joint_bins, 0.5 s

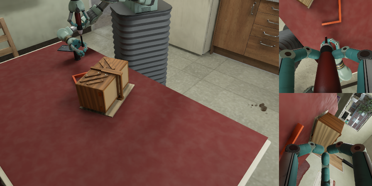R joints 49 2 -52 50 -94 94 60, 472 145 126, -40 88 -25, -9 23 97, 8, tips 0 -12 133, 11 6 133, -10 6 133. L joints 109 38 -98 106 -111 110 57, 472 175 325, 0 1 -100, 91 42 1, 26, tips 0 23 132, 18 -9 132, -18 -9 132. Torso joints 397. Base. Camera 634 1547 835, -29 -74 -61, -93 37 -1

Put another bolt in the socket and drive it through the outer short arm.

154 159 106 174 91 152 183 17 128 127 128 128 128 128 127 129 128 142 152 106 90 126 133 46 21 128 128 128 128 128 128 128 128 128 127 128 128 128
